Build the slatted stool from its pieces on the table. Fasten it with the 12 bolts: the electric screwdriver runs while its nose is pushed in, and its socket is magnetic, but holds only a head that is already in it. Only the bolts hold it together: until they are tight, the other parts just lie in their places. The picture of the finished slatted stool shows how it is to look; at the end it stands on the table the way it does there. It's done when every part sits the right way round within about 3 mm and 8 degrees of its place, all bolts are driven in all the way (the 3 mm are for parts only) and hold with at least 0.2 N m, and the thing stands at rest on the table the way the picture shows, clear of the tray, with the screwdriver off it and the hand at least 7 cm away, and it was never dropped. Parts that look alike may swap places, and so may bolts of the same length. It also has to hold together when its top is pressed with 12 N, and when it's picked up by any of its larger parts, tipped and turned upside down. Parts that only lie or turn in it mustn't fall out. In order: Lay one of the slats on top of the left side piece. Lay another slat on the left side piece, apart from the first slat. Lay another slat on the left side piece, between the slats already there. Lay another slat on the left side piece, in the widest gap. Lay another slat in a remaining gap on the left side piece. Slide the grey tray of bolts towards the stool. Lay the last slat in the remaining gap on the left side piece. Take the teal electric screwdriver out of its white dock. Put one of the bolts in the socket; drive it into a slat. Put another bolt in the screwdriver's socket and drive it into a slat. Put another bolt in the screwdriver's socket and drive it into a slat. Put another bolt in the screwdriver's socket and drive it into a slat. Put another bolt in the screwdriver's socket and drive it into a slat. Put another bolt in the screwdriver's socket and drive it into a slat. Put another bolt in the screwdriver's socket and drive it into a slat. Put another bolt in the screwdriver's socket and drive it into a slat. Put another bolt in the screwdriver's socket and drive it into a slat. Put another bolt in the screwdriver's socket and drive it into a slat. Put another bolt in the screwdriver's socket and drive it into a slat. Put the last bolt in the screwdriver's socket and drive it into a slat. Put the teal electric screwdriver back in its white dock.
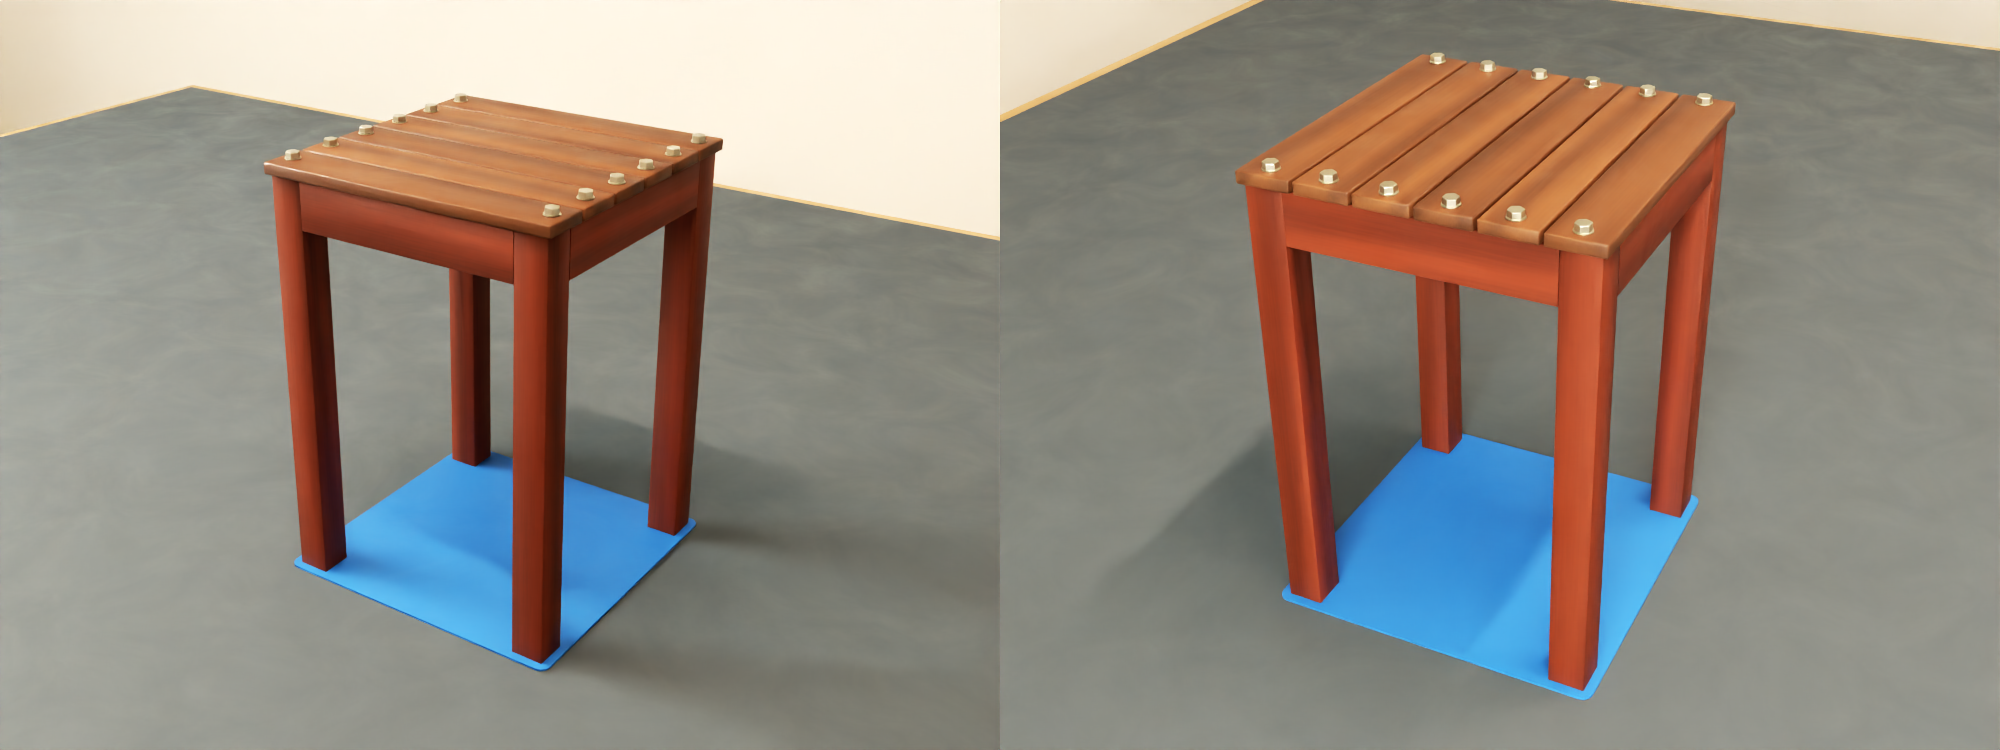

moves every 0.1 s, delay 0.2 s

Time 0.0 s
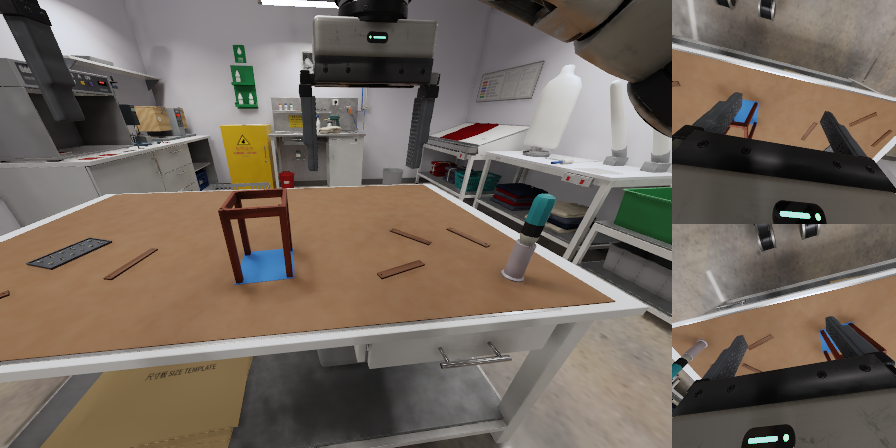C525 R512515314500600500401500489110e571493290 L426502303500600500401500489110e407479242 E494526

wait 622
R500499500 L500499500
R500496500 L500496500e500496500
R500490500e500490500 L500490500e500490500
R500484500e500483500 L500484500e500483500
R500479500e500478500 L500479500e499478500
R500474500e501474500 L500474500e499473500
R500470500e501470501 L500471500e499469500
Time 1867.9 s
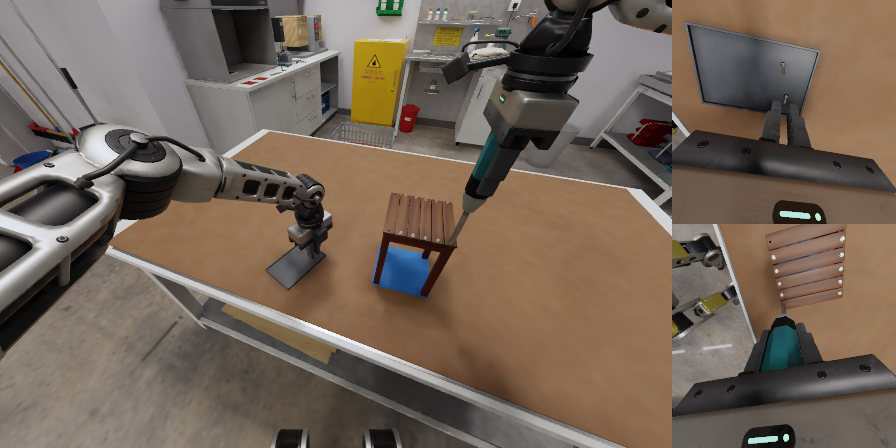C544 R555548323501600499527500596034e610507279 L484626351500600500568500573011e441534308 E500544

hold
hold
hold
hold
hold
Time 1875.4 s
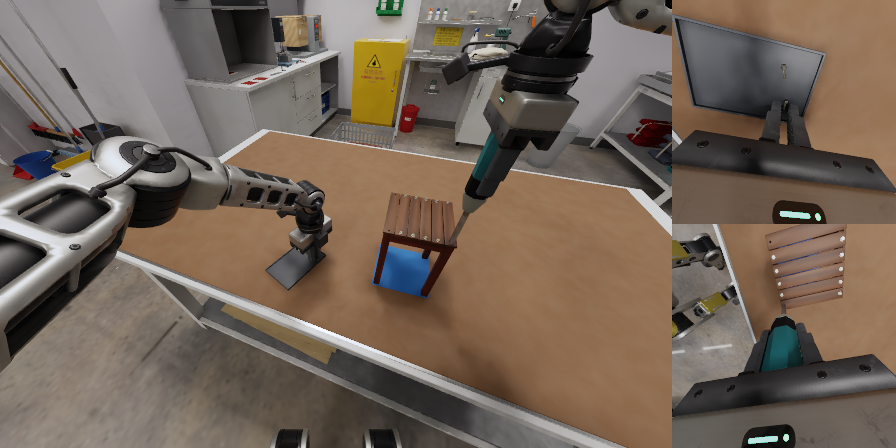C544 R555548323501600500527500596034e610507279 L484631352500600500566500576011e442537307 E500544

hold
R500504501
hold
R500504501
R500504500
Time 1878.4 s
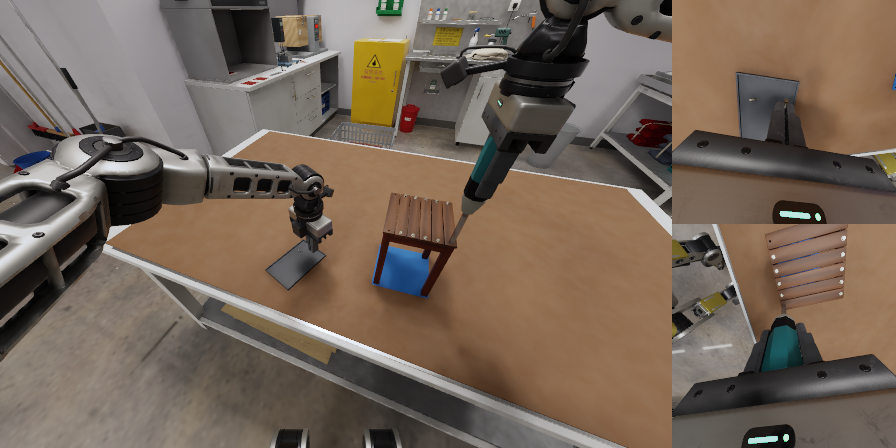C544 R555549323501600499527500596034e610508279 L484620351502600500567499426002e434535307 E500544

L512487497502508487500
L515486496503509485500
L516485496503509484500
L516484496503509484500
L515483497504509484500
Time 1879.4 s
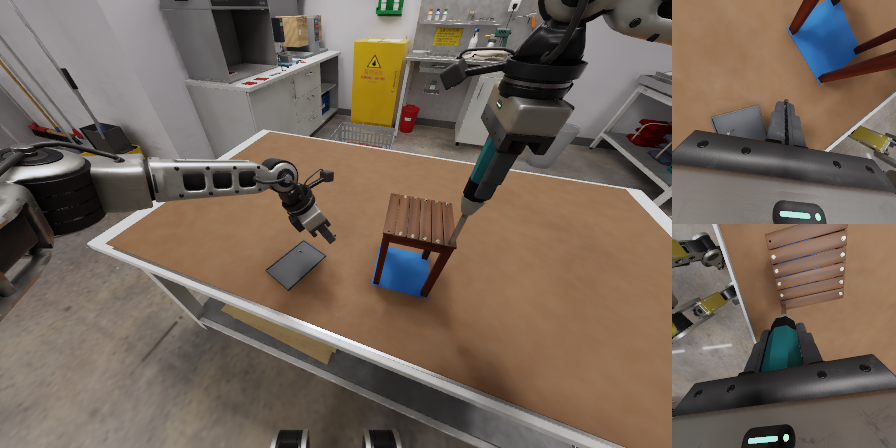C544 R555550323501600499527500596034e610508279 L498605348551586503536482408002e416539302 E500544

L515481496504510484500
L514481495503509484500
L513481495503509484500
L513482495503510484500
L514482495504510485500
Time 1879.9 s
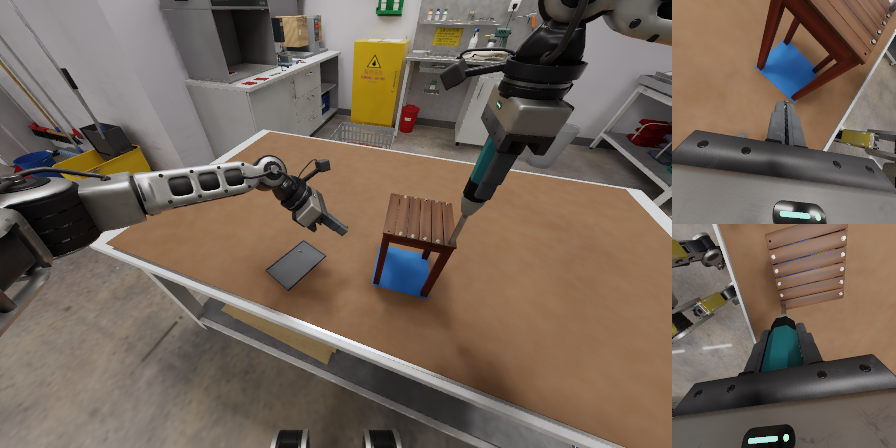C544 R555550323501600499527500596034e610508279 L506595345574568497514481403002e413546299 E500544

L515481494504510484500
L514481495504509484500
L513482495503509484500
L513481495503509484500
L513481495504509485500
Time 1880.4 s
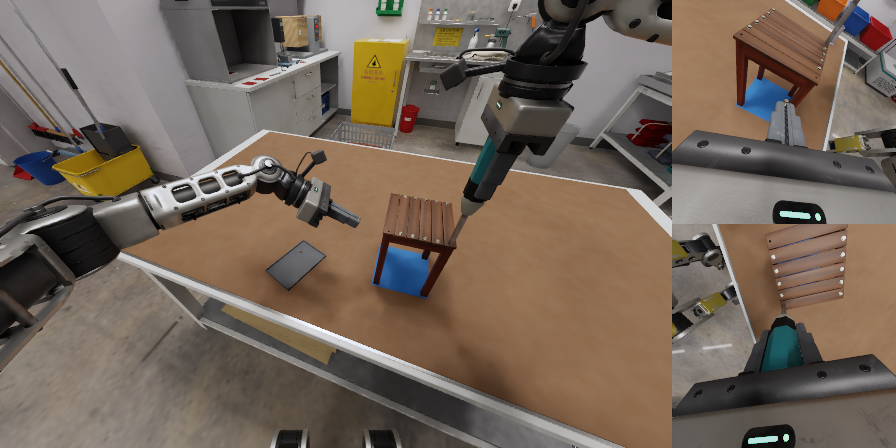C544 R555550323501600499527500596034e610508279 L513584342589544487491487401002e416555297 E500544

L515484494504509486500
L517488493503508487500
L519494493502506490500
L520501493501504494500
L518506495500502497500
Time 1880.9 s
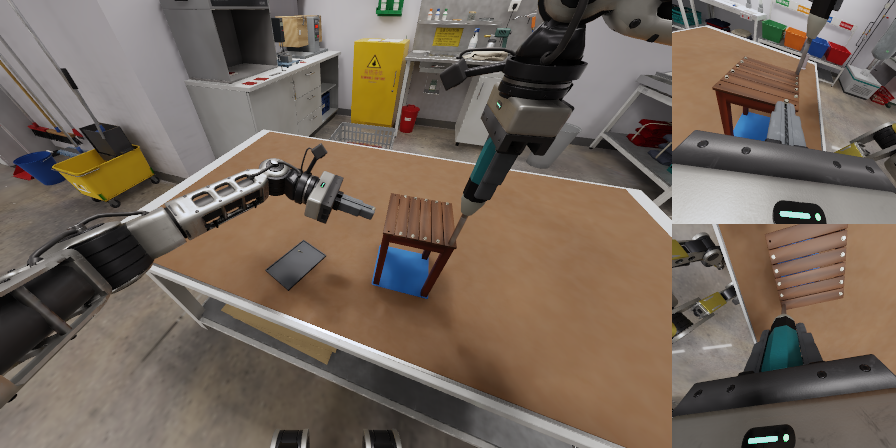C544 R555550323501600499527500596034e610508279 L521576339594521474474498404002e424562298 E500544

L514508497
L509507498
L503506499
L500505500
L500504500
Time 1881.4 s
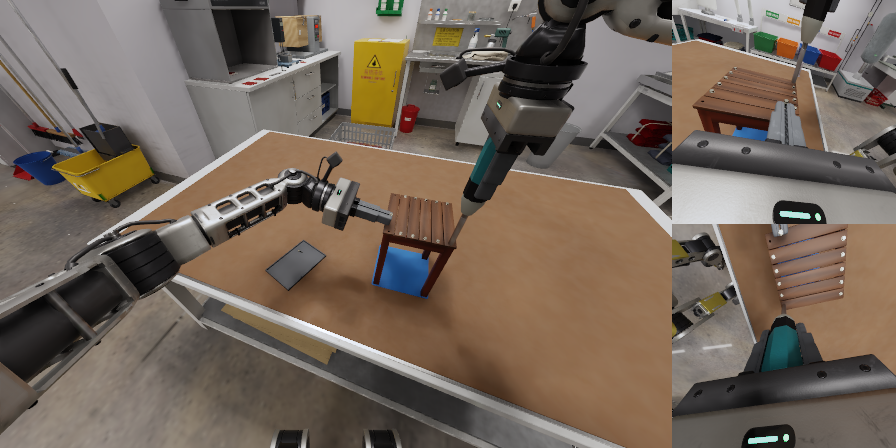C544 R555550323501600499527500596034e610508279 L529579336594517471471500404002e430565298 E500544

hold
L500503500
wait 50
R500503500
R500502500
R500500501
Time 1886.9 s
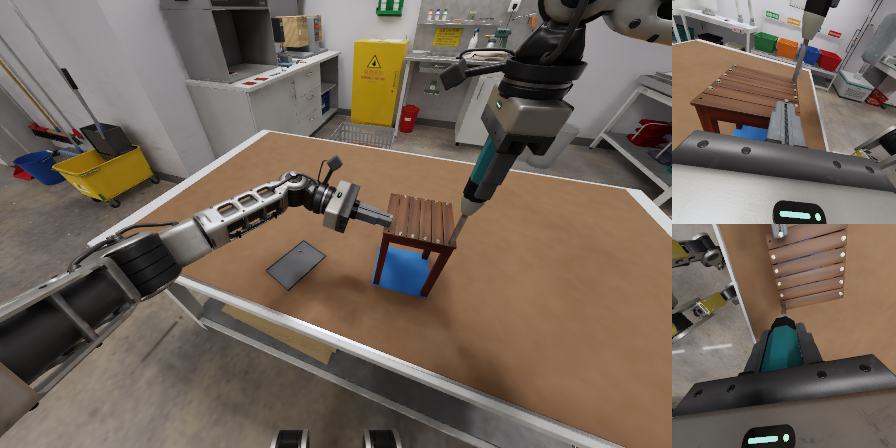C544 R555550323501600500527500596034e610508279 L529580336594517471471500404002e430565298 E500544

R500499501
R500499501
R500497500
R500493500
R498486501
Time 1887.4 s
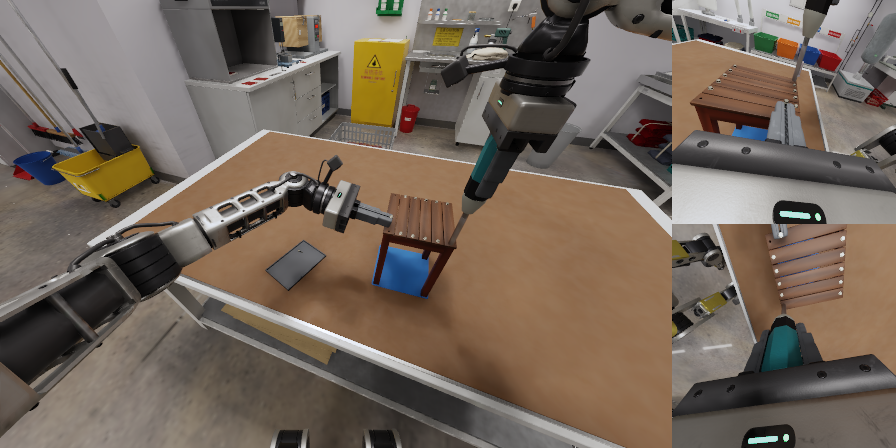C544 R555549323501600499527500596034e610508279 L529579336594517471471500404002e430565297 E500544

R495481503
R487481506
R480483509
R472489513
R467496516
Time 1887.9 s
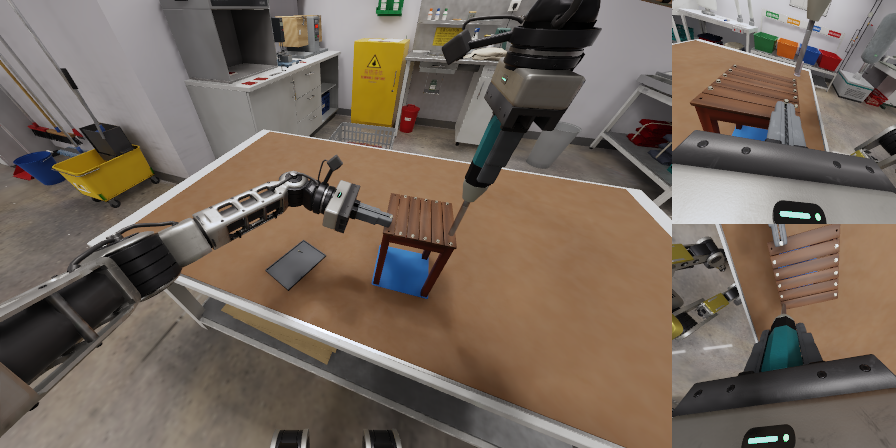C544 R550541325501600499527500596034e605503283 L529579336594517471471500404002e430565297 E500544

R464500518
R465500518501500501500
R470499515
R477500512
R486501508
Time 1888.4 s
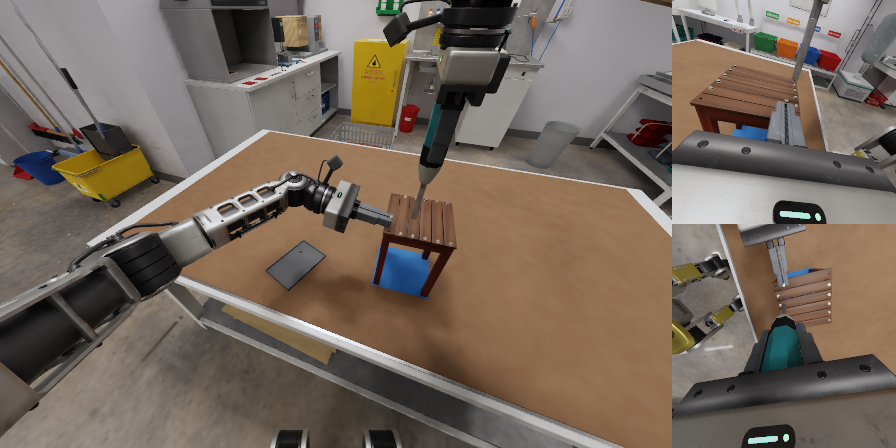C544 R534540333501600500527500596034e589501293 L529579336594517471471500404002e430565297 E500544

R493501505
R497502502
R499502500
R500502499
hold
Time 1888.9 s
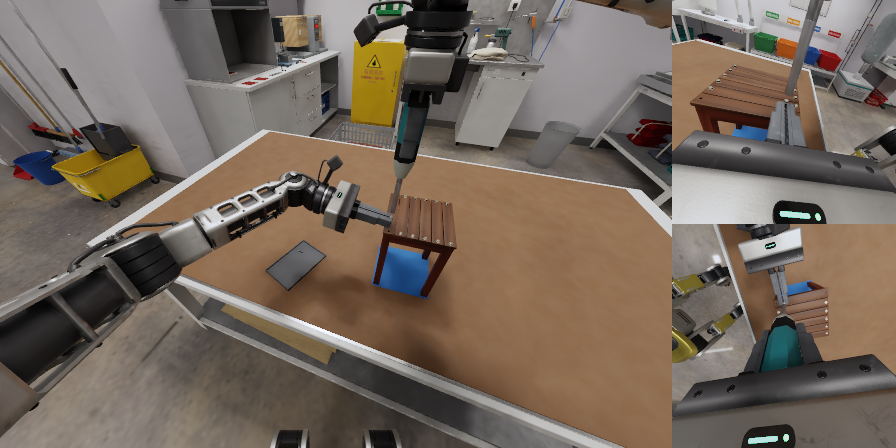C544 R528541336500600500527500596034e585501295 L529579336594517471471500404002e430565297 E500544

hold
hold
hold
hold
L500502500
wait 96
R501500500
R502501499501500501500
hold
R500500500
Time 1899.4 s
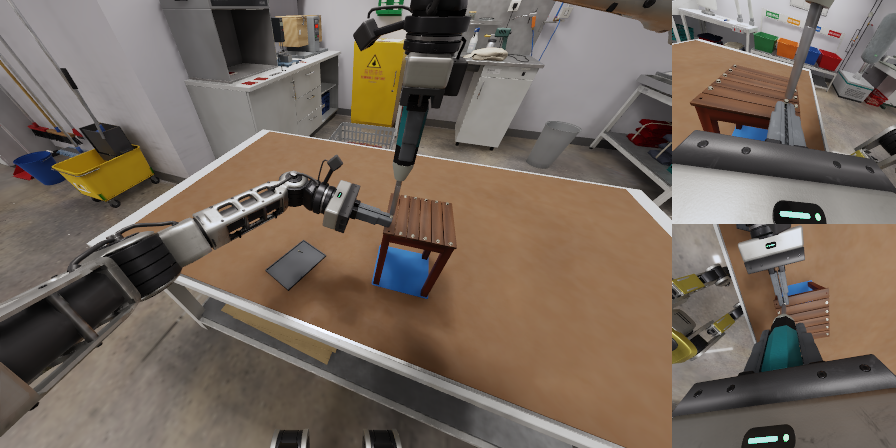C544 R528542336500600500527500596034e586501295 L529579336594517471471500404002e430565297 E500544

hold
R500499500
hold
hold
hold
hold
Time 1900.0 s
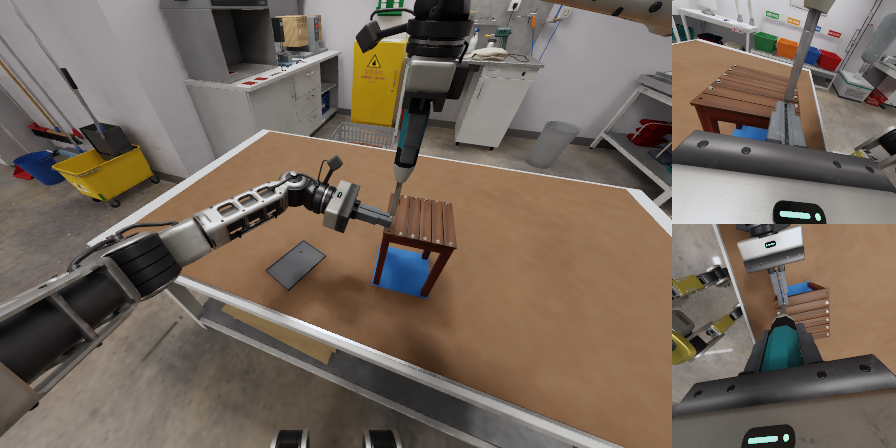C544 R529542336499600501527499596034e587502295 L529579336594517471471500404002e430565297 E500544

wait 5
R500500500
R500502499
R500504499
R500505499
R500507500
hold
hold
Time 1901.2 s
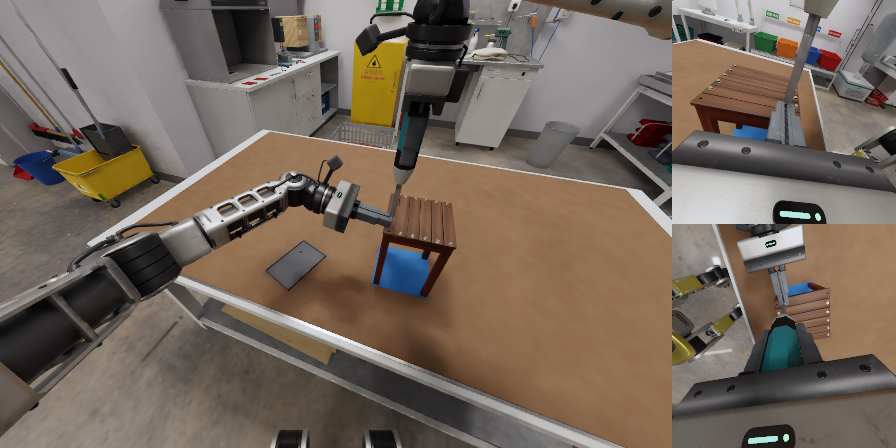C544 R528544335499600502527499596034e587502295 L529580336594517471471500404001e430565297 E500544

R501504500
L500502500
hold
R500502500
R500500500
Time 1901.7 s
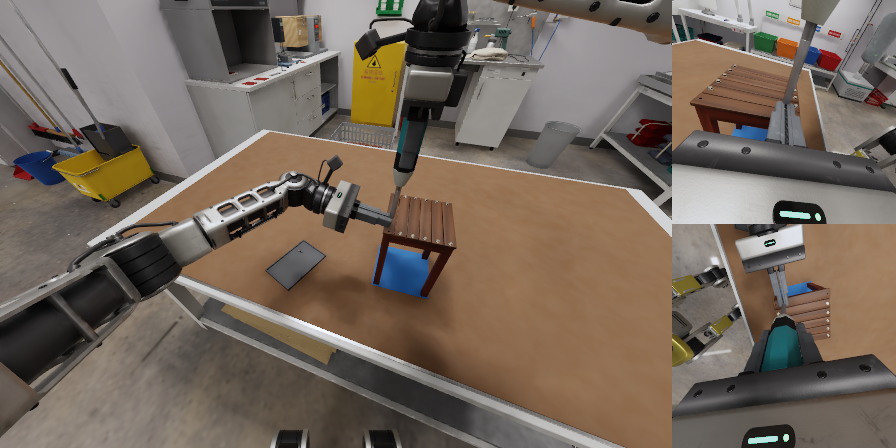C544 R529544336500600502527498596034e587502295 L529580336594517471471500404002e430565297 E500544

R500499500
hold
hold
hold
hold
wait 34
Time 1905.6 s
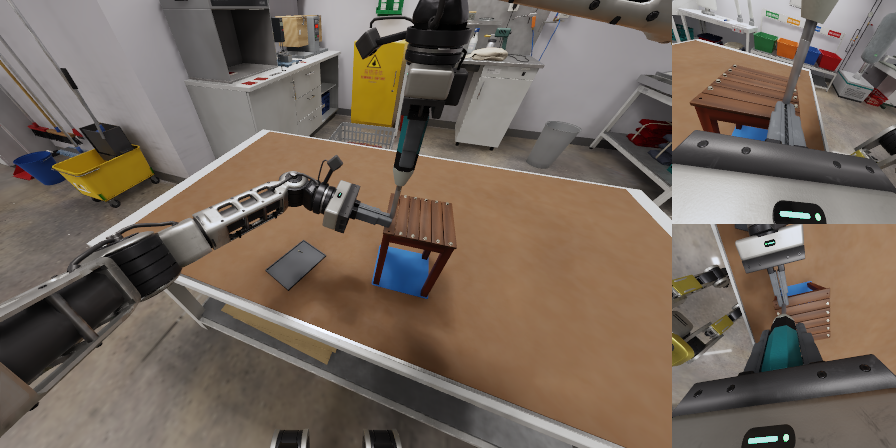C544 R529544336500600502527499596034e587502295 L529580336594517471471500404002e430565297 E500544

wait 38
L500503500500500501514
L500503500500500501506
hold
hold
hold
hold
hold
hold
hold
hold
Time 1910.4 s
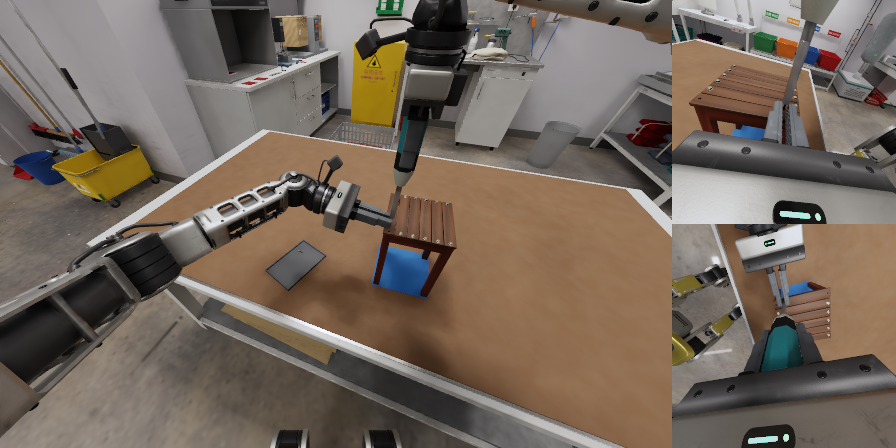C544 R529544336500600501527499596034e587502295 L529580336594517471471500404007e430565297 E500544

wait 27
L500503500500500501503
hold
hold
R500498500
hold
R500496500
R500494501
R500492501
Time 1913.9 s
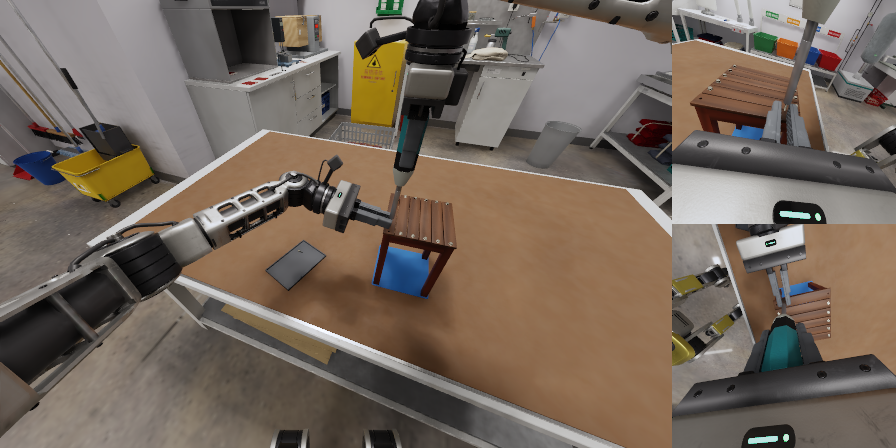C544 R529544335499600501527499596034e587502295 L529579336594517471471500404009e430565297 E500544

R500491500
R500492502
R501492505
R503494512
R506495519
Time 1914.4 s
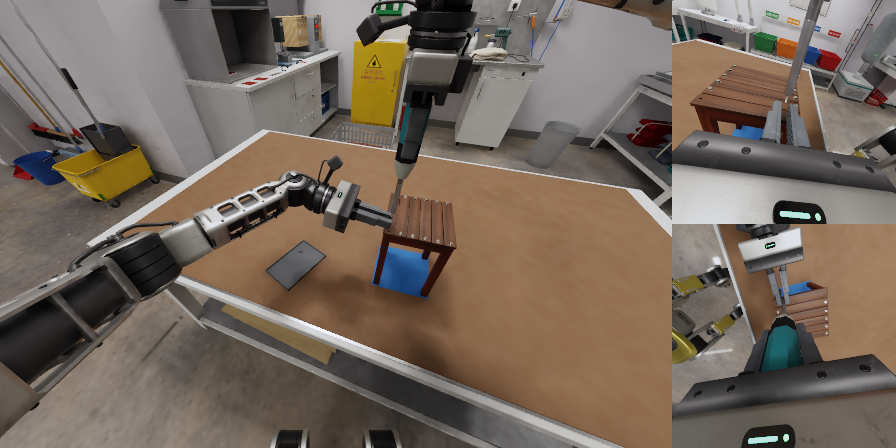C544 R529540337499600501527499596034e586501295 L529580336594517471471500404009e430565297 E500544

R509499529
R511501536500500499500
R512502538
R512502536
R510503529500500500500
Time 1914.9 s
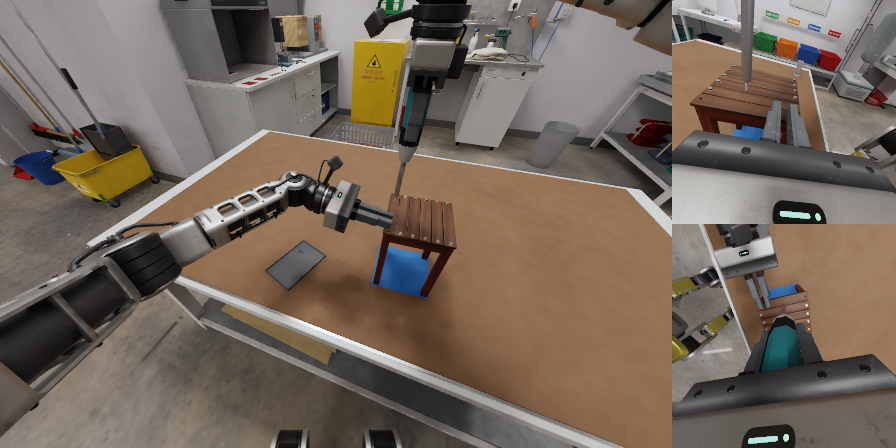C544 R534540354500600500527500596034e578502299 L529579336594517471471500404009e430565297 E500544

R507503521
R503503512
R502503505
hold
hold
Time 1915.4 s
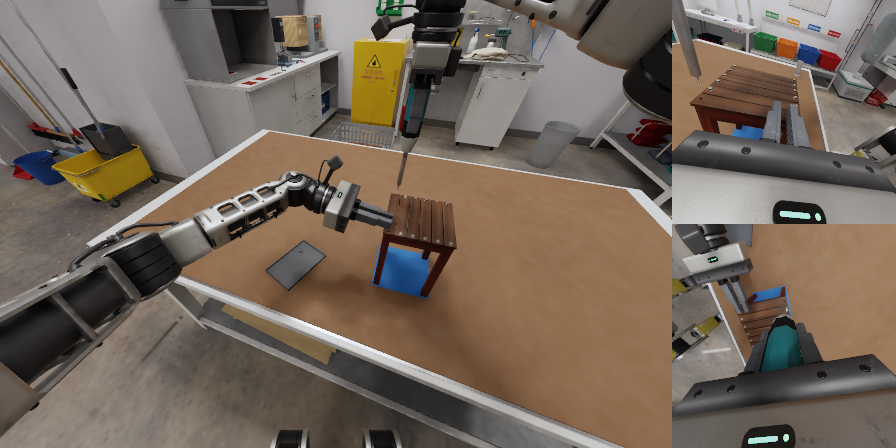C544 R537542362500600500527500596034e572505301 L529579336594517471471500404009e430565297 E500544

hold
hold
hold
hold
hold
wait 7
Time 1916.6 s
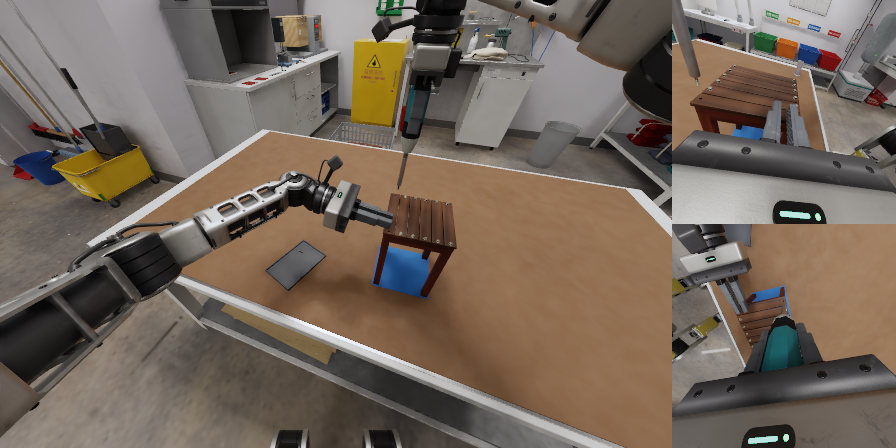C544 R537542362500600500527500596034e572505301 L529579336594517471471500404009e430565297 E500544

hold
hold
hold
hold
hold
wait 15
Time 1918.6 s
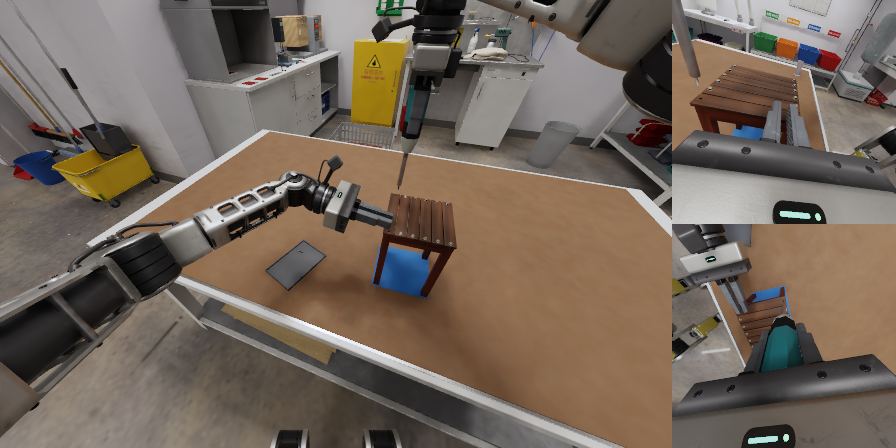C544 R537542362500600500527500596034e572505301 L529579336594517471471500404009e430565297 E500544

hold
hold
hold
hold
hold
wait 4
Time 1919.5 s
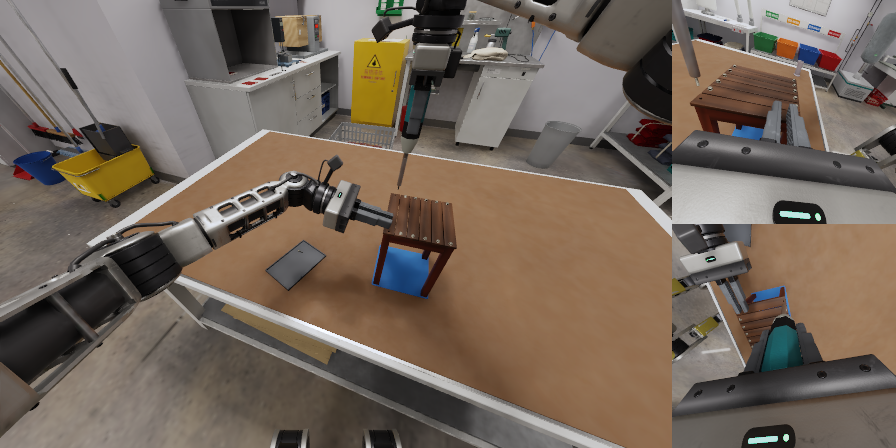C544 R537542362500600500527500596034e572505301 L529579336594517471471500404009e430565297 E500544

hold
hold
hold
hold
hold
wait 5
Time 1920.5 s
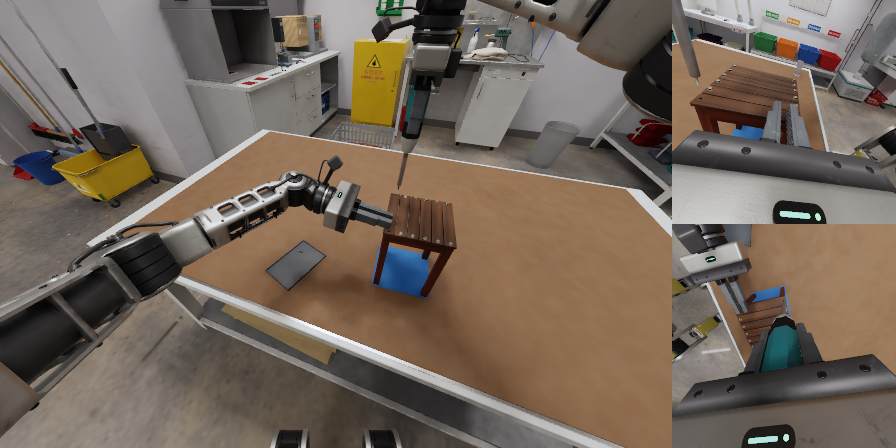C544 R537542362500600500527500596034e572505301 L529579336594517471471500404009e430565297 E500544

hold
hold
hold
hold
hold
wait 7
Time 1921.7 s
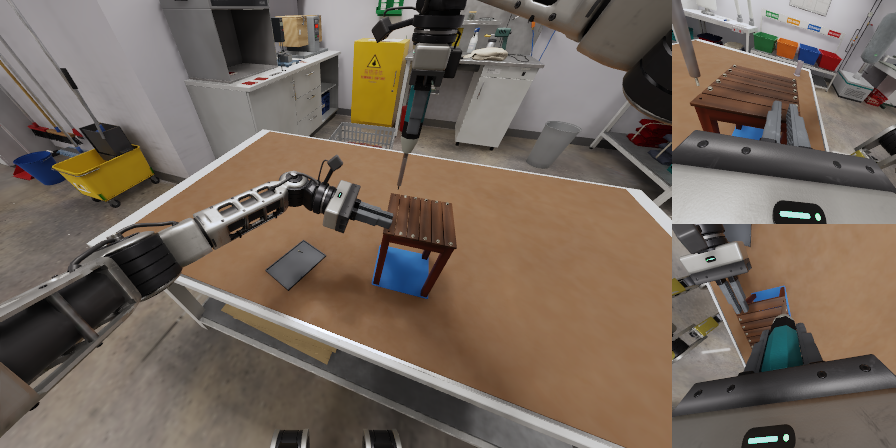C544 R537542362500600500527500596034e572505301 L529579336594517471471500404009e430565297 E500544

hold
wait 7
L500500500
L499497500
L499494499
L500493499
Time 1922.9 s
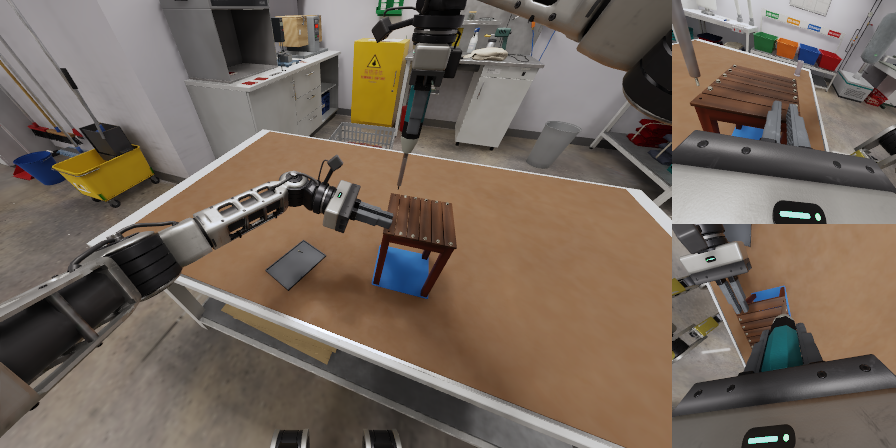C544 R537542362500600500527500596034e572505301 L529579336594517471471500404009e430565298 E500544

R499499500 L498495501
R499501500 L496497502
R499503500 L492497503
R499503500 L488496503
R499503499 L486494504
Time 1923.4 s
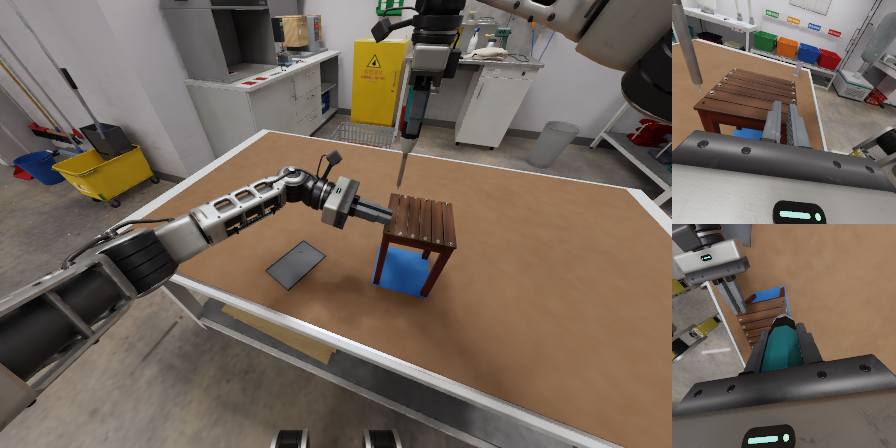C544 R537542362500600500527500596034e572505301 L527577336594518471471499404009e428564298 E500544

R498503499 L486494504
R499503499 L487494503
R500502500 L490496502497500500500
R500501500 L495498502482497505500
R500500500 L498500501466493511500e495490504
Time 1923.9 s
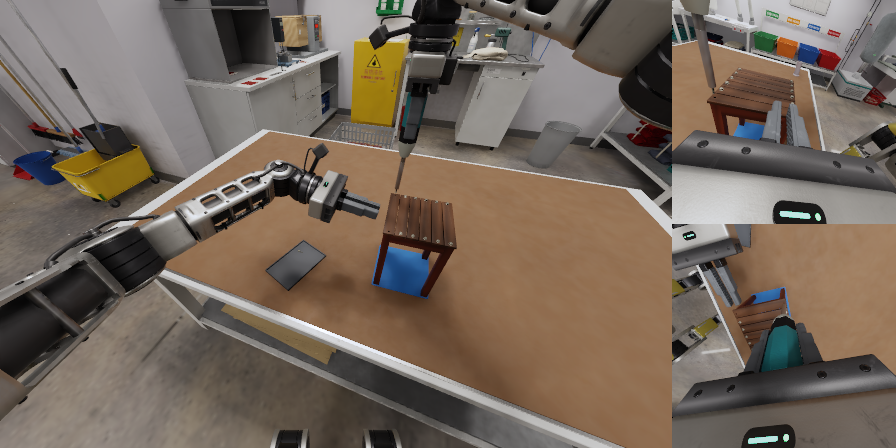C544 R536545362500600500527500596034e573506302 L520574338594517471471498404009e424562297 E500544

R500500500 L500499500458492513500
L500499500456492513500
L500500500455492514500
L500501499455491514500
L500500499456491514500
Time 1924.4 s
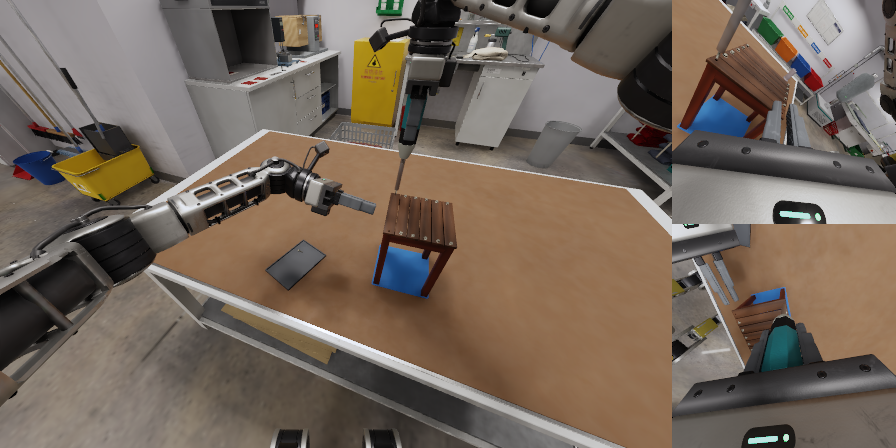C544 R536545362500600500527500596034e573506302 L520574339594517471488436424009e422557299 E500544

L499500500456492513500
L500500501456492513500e499487504
L500500500456492514500
L500499500456492514500
L500500499459492513500
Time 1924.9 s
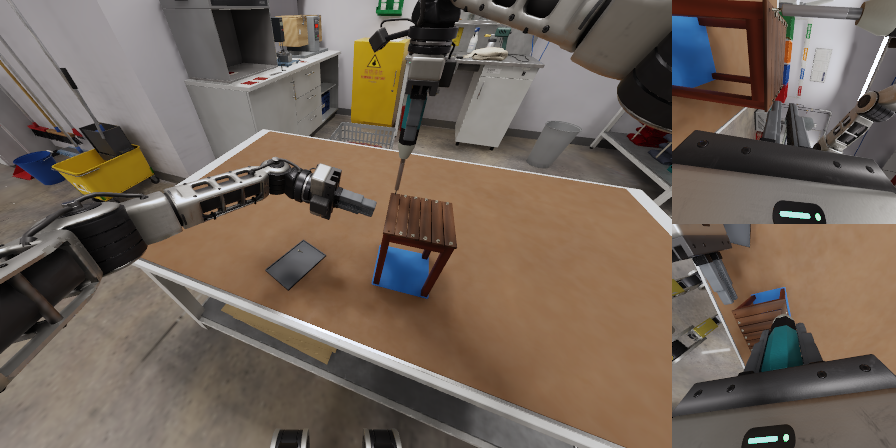C544 R536545362500600500527500596034e572506302 L520574339594517471517402497009e421551301 E500544

L499502500474494510500
L496505502490496507500
L493508504497495507500
L490512505498494510500
L487516506498492513500
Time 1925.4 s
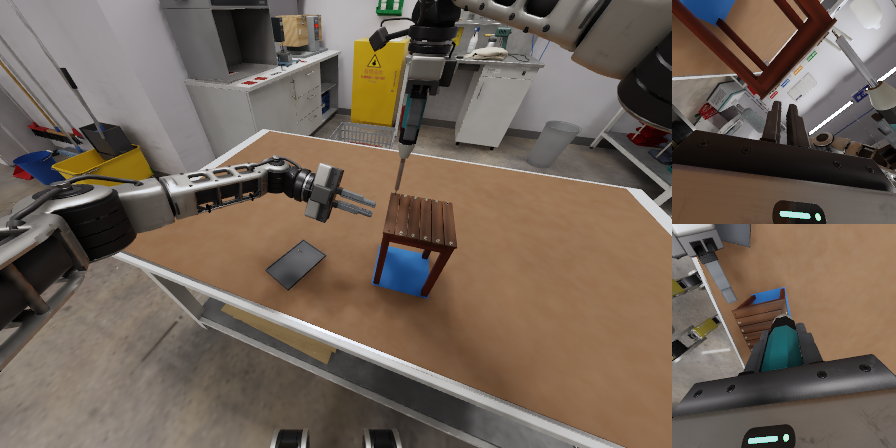C544 R536545362500600500527500596034e572506302 L518575340594521473532417545009e419547301 E500544

L485518507497491515500
L483519508496490516500
L484519508497490516500
L484519507497491516500
L484519507496491516500
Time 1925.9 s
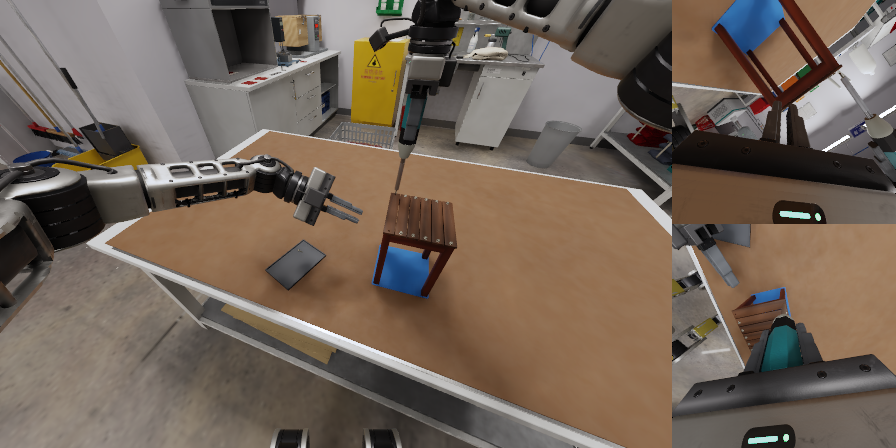C544 R536545362500600500527500596034e572506302 L510585344588546488544431557009e414538301 E500544

L483519507496490515500
L483519507497490515500
L482519507497491516500
L483518507496491516500
L483518507496491516500
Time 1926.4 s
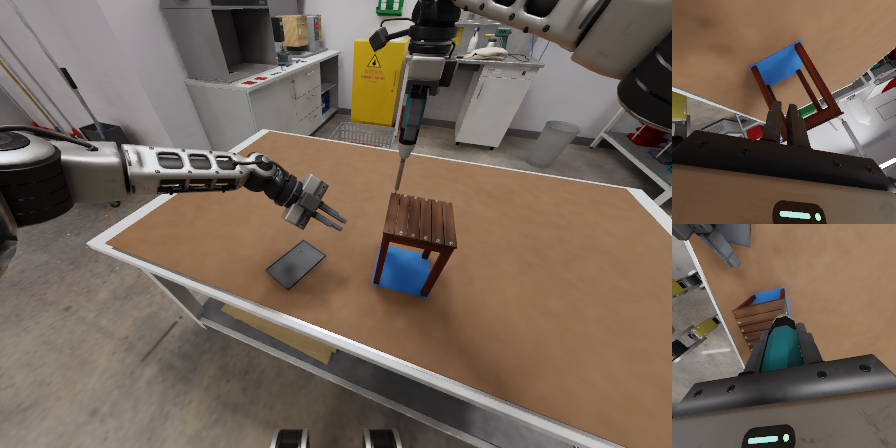C544 R536545362500600500527500596034e572506302 L501596347572569498550449570009e415528302 E500544

L483518507497490516500
L483518506497490516500
L483518505496491516500e517491504
L482518506496491516500e514498504
L481518506497490516500e513502504
